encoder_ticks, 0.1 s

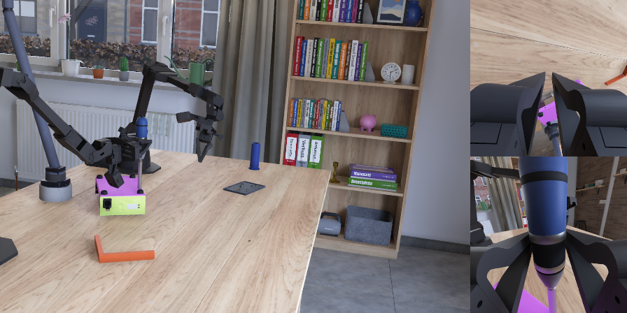R joints 64 11 124 0 -50 0, 296 6 976, 44 89 8, 90 -44 0, 34. L joints 30 19 83 23 74 35, 423 169 907, -11 -37 -92, 19 -92 34, 9. Camera 897 -1465 1298, -21 95 -22, 97 23 7
2771,2174,3457,2045,1485,2052,34,2394,2260,2989,2308,2892,2446,9

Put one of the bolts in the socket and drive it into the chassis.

2771,2175,3457,2049,1484,2053,29,2356,2285,2979,2255,2885,2478,9
